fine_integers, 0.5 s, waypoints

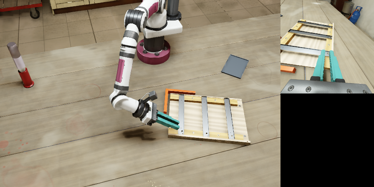R 489 -62 817, 31 81 -49, 94 -33 5, 12. Camera 1045 -352 1668, -65 18 -74, 26 97 0
48881,-6186,81676,-18745,-13729,-11338,1240

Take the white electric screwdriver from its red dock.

43019,-13376,85299,-17349,-20376,-9143,6000
